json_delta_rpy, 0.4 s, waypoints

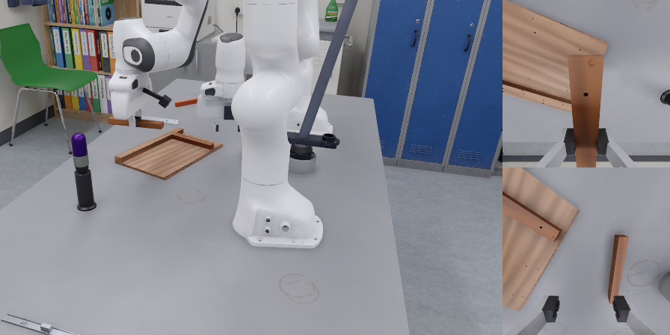R 235 0 107, 0 0 -100, -97 -26 0, 60. L 476 153 157, -1 1 -100, -1 100 1, 21. Camera -71 1325 632, 15 -89 -44, -98 -19 5

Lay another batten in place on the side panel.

{"left": {"position": {"x": -31.8, "y": -28.2, "z": -78.7}, "rotation": {"roll": -0.2, "pitch": -0.3, "yaw": -18.4}, "grip": 0.01}}
